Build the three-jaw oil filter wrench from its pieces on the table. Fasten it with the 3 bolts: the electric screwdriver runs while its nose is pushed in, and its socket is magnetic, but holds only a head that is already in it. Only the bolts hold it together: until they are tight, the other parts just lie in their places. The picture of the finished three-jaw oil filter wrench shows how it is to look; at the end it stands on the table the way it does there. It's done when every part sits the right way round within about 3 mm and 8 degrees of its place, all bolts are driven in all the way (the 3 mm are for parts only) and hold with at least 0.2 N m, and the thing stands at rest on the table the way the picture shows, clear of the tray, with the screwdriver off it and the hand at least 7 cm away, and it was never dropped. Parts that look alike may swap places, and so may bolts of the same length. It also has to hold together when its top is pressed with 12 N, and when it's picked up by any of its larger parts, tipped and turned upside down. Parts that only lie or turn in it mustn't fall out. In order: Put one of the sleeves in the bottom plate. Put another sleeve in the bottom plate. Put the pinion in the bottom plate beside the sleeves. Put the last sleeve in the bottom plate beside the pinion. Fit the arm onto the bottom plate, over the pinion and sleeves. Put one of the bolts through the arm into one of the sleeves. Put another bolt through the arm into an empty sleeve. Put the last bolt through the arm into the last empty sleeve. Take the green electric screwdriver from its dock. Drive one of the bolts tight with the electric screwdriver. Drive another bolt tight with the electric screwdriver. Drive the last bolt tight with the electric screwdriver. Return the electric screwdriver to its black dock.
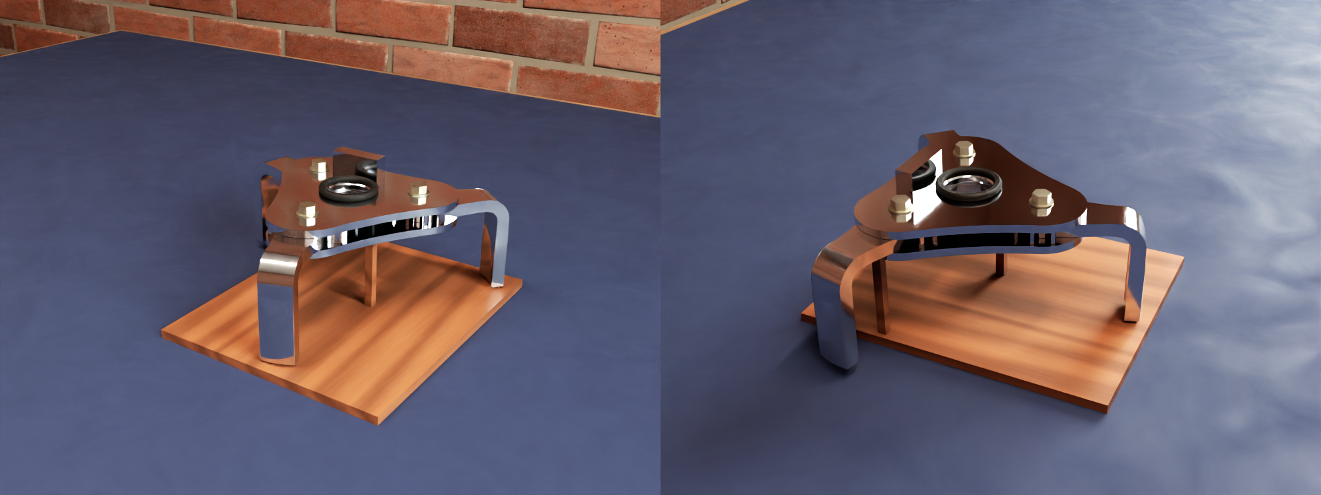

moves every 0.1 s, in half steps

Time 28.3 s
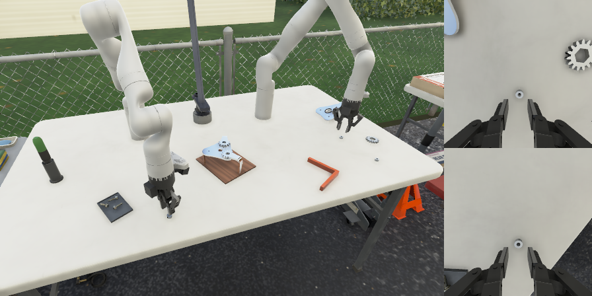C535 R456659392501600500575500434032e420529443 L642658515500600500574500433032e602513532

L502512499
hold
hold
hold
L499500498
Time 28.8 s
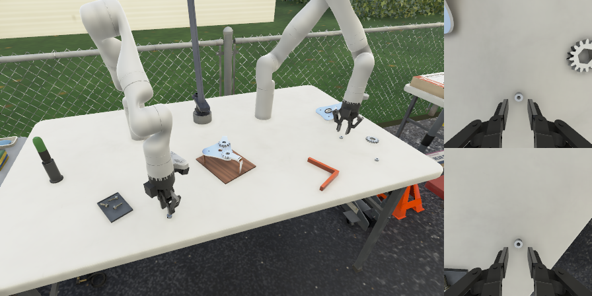C535 R456659392501600500575499434032e420529443 L642659515500600500574500433032e603513531

hold
hold
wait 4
L500502500500498500494
L500506500
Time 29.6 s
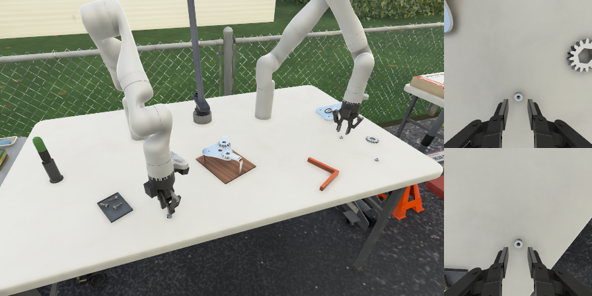C535 R456659392501600500575499434032e420529443 L642660515500600500574500433032e603513531

L500514500
L500520500500500500505
L500522500500500500515
L500520500
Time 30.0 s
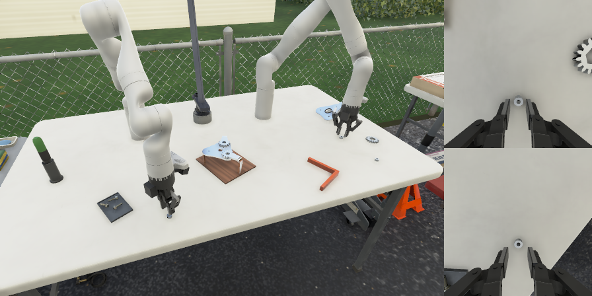C535 R456659392501600500575500434032e420529443 L642664515500600500575500433034e605516530

L499516498
L499508498498500501483
L500504500
hold
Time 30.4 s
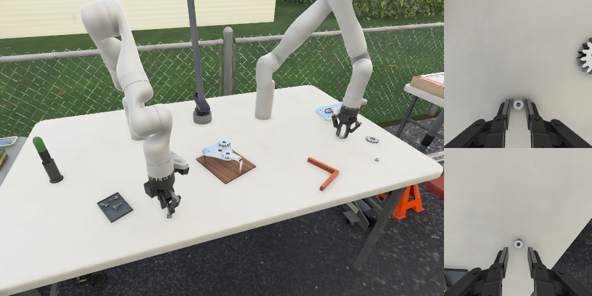C535 R456659392501600500575499434032e420529443 L642666515500600499574500433027e607517529

hold
L500500500500500500474
hold
hold
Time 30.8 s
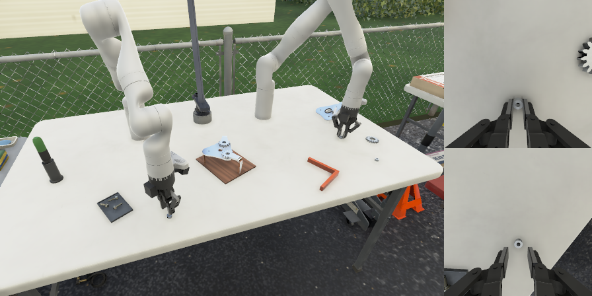C535 R456659392501600500575499434032e420529443 L642666515500600499574500433015e607517530

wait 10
L500498500
L500496500
L502490499
L500484500
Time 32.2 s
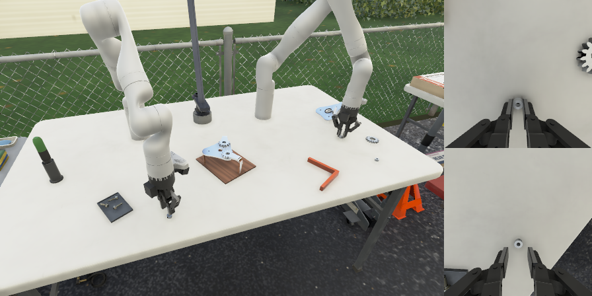C535 R456659392501600500575500434032e420529443 L642665515500600499574500433015e607516530

L499476498
L495472498e474484500
L484472493
L466474486
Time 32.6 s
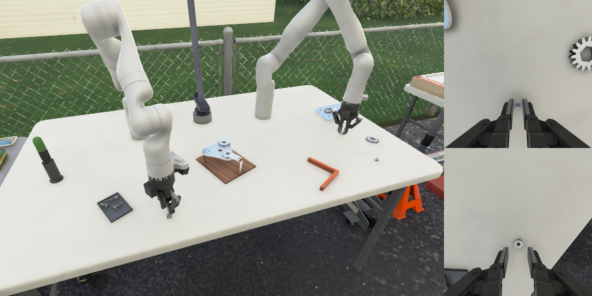C535 R456659392501600500575499434032e420529443 L641659514500600499574500433015e602513531

L446478474499500503500
L428480466
L414484463497500503500
L406486460494502502500
